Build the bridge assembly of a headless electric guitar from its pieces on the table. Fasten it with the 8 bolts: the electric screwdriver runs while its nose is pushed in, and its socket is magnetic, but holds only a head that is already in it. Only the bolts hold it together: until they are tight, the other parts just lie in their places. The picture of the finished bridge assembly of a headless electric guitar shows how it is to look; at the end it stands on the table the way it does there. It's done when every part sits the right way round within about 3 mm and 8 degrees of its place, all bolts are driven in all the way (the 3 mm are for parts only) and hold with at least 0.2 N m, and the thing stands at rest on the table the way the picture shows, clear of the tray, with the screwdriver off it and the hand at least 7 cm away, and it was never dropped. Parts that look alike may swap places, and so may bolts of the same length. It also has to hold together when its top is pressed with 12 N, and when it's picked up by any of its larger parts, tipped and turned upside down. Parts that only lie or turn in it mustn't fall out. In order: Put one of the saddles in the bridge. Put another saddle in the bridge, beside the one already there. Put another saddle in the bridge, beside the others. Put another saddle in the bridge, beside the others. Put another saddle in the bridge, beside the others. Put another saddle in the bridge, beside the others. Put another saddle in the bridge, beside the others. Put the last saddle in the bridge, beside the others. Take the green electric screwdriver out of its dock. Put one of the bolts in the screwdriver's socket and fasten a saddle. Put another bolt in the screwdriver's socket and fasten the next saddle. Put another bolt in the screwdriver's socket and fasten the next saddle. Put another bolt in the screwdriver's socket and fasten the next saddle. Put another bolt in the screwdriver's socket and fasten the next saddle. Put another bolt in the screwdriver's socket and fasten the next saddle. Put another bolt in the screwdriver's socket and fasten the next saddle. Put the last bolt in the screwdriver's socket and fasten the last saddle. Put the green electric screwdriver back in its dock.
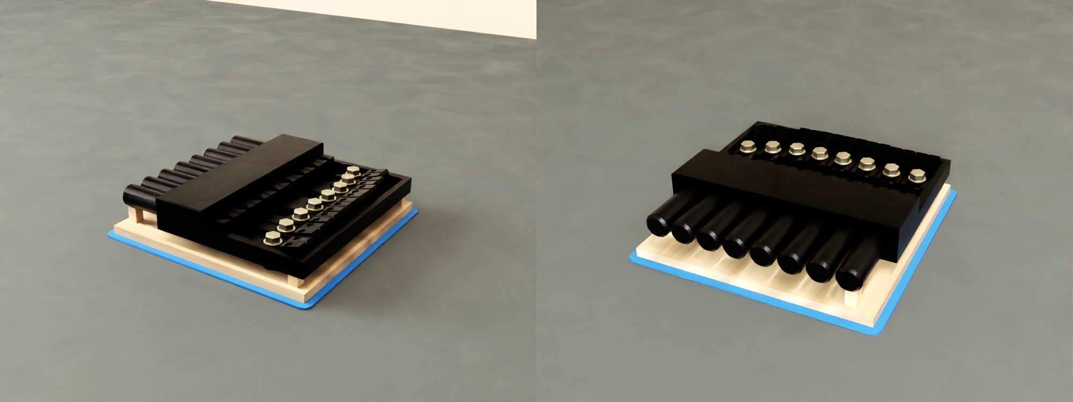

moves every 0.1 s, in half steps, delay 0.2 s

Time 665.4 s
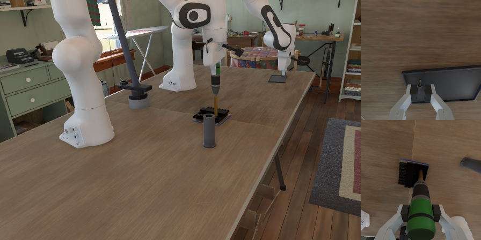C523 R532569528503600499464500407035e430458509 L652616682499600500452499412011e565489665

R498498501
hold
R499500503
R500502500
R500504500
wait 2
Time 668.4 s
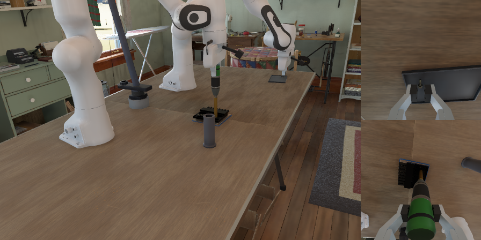C523 R532570528502600499464500407035e431459509 L652616682499600500452499412011e565489665

hold
hold
hold
R498508501
hold
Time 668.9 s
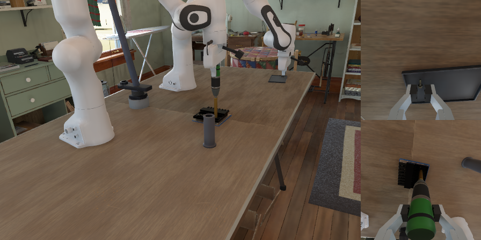C523 R532571528502600499464500407035e431459509 L652616682499600500452499412011e565489665

hold
hold
hold
R500508500
hold
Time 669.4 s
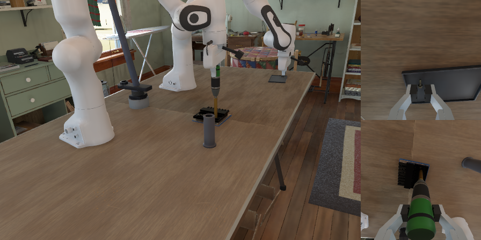C523 R532571528502600498464499407035e432459509 L652616682499600500452499412011e565489665

hold
hold
hold
hold
hold
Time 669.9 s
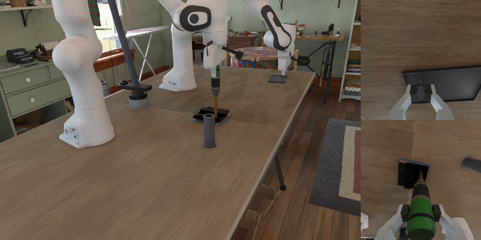C523 R532571528502600499465500407035e432459509 L652616682499600500452499412011e565489665

hold
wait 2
R498502501
R498500501
R500498500
R500500500
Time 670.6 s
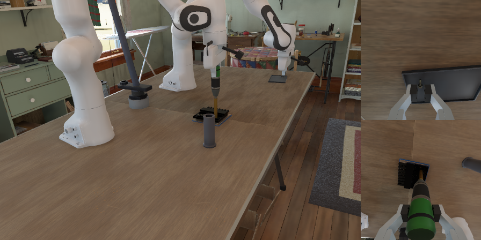C523 R532571528502600499464500407035e431459509 L652616682499600500452499412011e565489665

R500500500
hold
hold
hold
hold
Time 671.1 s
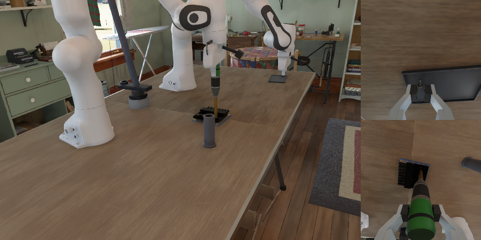C523 R532570528503600499464500407035e431459509 L652616682499600500452499412011e565489665

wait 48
R500500500 L500502500
R500496500 L503508501
R500490500 L503514501
R500486500 L501514502
R502484499 L500510500
R500486500
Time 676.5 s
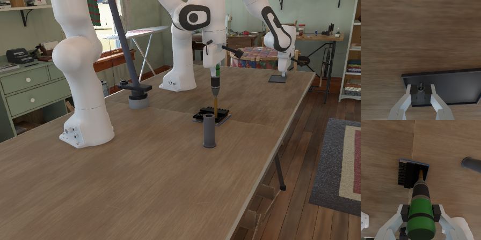C523 R532569528503600499464500407035e430458509 L652619682499600500452499412011e567490665

R500486500 L500504500
R500482500 L500502500
R499480498 L500504500
R500476500 L502504499
R500474500
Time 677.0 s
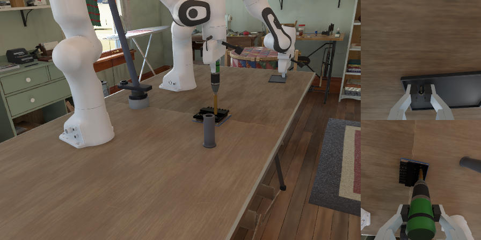C523 R532565528503600499464500407035e428458509 L652620682499600500452500412011e567491665

R500476500 L500502500
R500482500
R500490500
hold
hold
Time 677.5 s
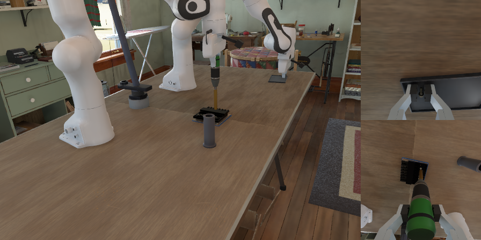C523 R532561528503600499464500407035e425457509 L653620682499600500452499412011e567492665

L500500500500500500489
hold
hold
hold
hold
hold
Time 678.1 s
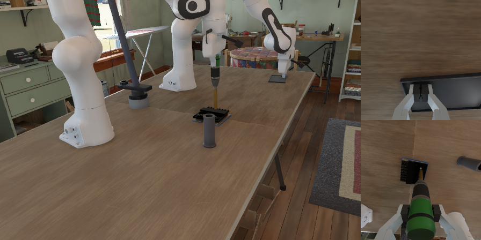C523 R532561528503600499464500407035e425457509 L653620682499600500452499412003e567492665

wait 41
L499494498
L498476497500498500500
L494454490498496501500
L482440474493492504500
L470440455491488508500
